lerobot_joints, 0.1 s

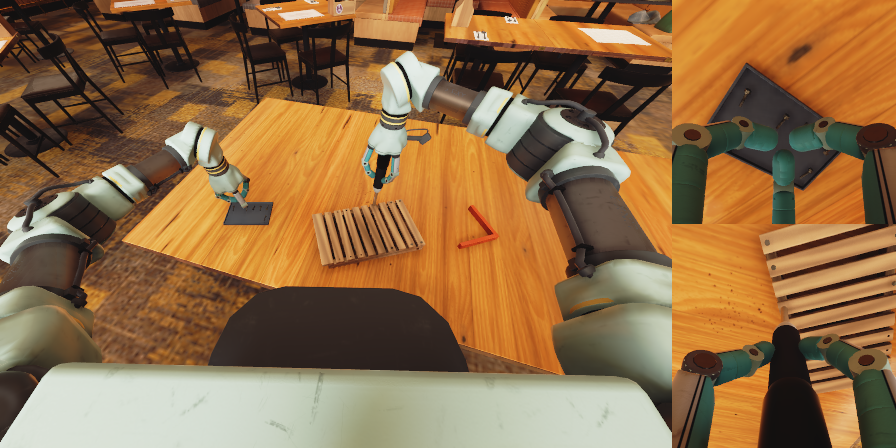R joints 89 21 -86 74 -127 112 46, 586 -111 169, -1 3 -100, -87 50 2, 22, tips 0 -17 146, 20 11 146, -15 8 146. L joints 67 45 -71 79 -138 98 -20, 586 323 47, 12 -5 -99, 92 -37 13, 12, tips 0 14 132, 12 -7 133, -12 -7 133. Torso joints 334. Base. Camera 98 3 599, 59 1 -81, 2 -100 0
{"right_j1.pos": 89.0, "right_j2.pos": 21.2, "right_j3.pos": -86.2, "right_j4.pos": 73.6, "right_j5.pos": -127.0, "right_j6.pos": 112.1, "right_j7.pos": 45.6, "right_grip.pos": 15, "right_thumb_x.pos": 0.0, "right_thumb_y.pos": -16.6, "right_thumb_z.pos": 145.5, "right_index_x.pos": 19.8, "right_index_y.pos": 10.8, "right_index_z.pos": 146.2, "right_middle_x.pos": -15.4, "right_middle_y.pos": 7.9, "right_middle_z.pos": 146.3, "left_j1.pos": 66.6, "left_j2.pos": 44.6, "left_j3.pos": -70.5, "left_j4.pos": 78.6, "left_j5.pos": -138.2, "left_j6.pos": 98.0, "left_j7.pos": -20.2, "left_grip.pos": 8, "left_thumb_x.pos": 0.0, "left_thumb_y.pos": 13.6, "left_thumb_z.pos": 132.4, "left_index_x.pos": 12.2, "left_index_y.pos": -7.2, "left_index_z.pos": 132.7, "left_middle_x.pos": -11.9, "left_middle_y.pos": -7.2, "left_middle_z.pos": 132.6, "t1.pos": 333.7, "forward.pos": 0.0, "left.pos": 0.0, "turn_left.pos": 0.0}

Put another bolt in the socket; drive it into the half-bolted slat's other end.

{"right_j1.pos": 86.4, "right_j2.pos": 20.7, "right_j3.pos": -86.5, "right_j4.pos": 72.3, "right_j5.pos": -127.5, "right_j6.pos": 110.0, "right_j7.pos": 45.8, "right_grip.pos": 5, "right_thumb_x.pos": 0.0, "right_thumb_y.pos": 2.3, "right_thumb_z.pos": 134.6, "right_index_x.pos": -7.2, "right_index_y.pos": -4.2, "right_index_z.pos": 129.3, "right_middle_x.pos": 10.6, "right_middle_y.pos": -6.1, "right_middle_z.pos": 128.4, "left_j1.pos": 66.7, "left_j2.pos": 44.1, "left_j3.pos": -70.6, "left_j4.pos": 77.7, "left_j5.pos": -138.1, "left_j6.pos": 98.0, "left_j7.pos": -20.6, "left_grip.pos": 8, "left_thumb_x.pos": 0.0, "left_thumb_y.pos": 13.7, "left_thumb_z.pos": 132.4, "left_index_x.pos": 12.2, "left_index_y.pos": -7.2, "left_index_z.pos": 132.7, "left_middle_x.pos": -11.7, "left_middle_y.pos": -7.1, "left_middle_z.pos": 132.6, "t1.pos": 333.2, "forward.pos": 0.0, "left.pos": 0.2, "turn_left.pos": 0.0}
